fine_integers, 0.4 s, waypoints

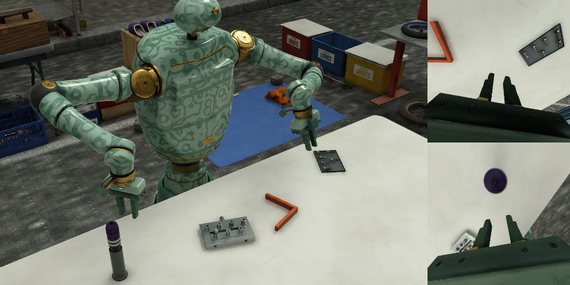R 328 -489 194, 0 0 -100, -90 -44 -1, 32. L 463 219 169, 29 11 -95, 3 99 13, 21. Base. Camera 1303 -1057 1132, -62 58 -54, 69 72 -1
32755,-48894,19351,-26644,16571,-51,3213,46275,21862,16863,754,28428,1722,2132,0,0,0

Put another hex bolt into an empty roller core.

32751,-48891,19362,-26649,16574,-56,3213,46263,28152,14257,-8206,26910,2424,2132,-6,-1,-1
